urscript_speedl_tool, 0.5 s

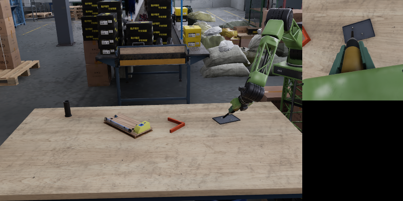R 461 736 1674, -23 71 67, 94 0 33, 34. Base. Camera 845, -1 37 93, 100 3 0

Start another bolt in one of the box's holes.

speedl(in_tool([0.008, 0.003, 0.010, 0.00, 0.00, 0.00]), a=5)
rq_move(196)
set_base([0.000, 0.000, 0.000])
